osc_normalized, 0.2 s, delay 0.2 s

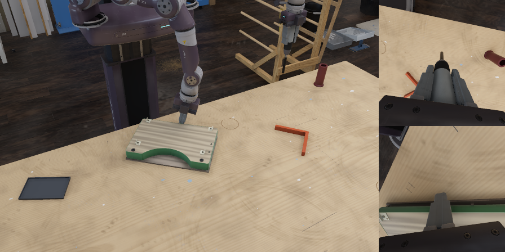R 324 49 36, -11 -18 -98, 62 76 -21, 0. L 318 552 284, 0 0 -100, 0 100 0, 32. Base. Camera 1332 -429 899, -70 36 -62, 46 89 -1

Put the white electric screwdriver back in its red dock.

[0.000, 0.000, 0.000, 0.000, 0.000, 0.000, 1.00, 0.000, 0.000, 0.000, 0.000, 0.000, 0.000, 0.54, 0.000, 0.000, 0.000]
